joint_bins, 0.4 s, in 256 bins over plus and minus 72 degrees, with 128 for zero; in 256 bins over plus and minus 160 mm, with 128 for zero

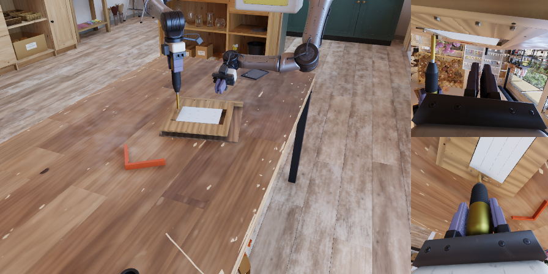R joints 74 38 -84 84 -102 85 86, 587 -224 222, -1 1 -100, 64 77 0, 36. L joints 38 5 -90 92 -25 -87 -89, 456 -87 101, 89 -1 -45, 1 100 0, 7. Torso joints 418. Base. Camera 1708 355 650, -80 -32 -51, -37 93 0

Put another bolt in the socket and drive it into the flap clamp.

128 128 128 128 128 128 128 1 130 111 134 99 142 142 125 24 128 128 128 128
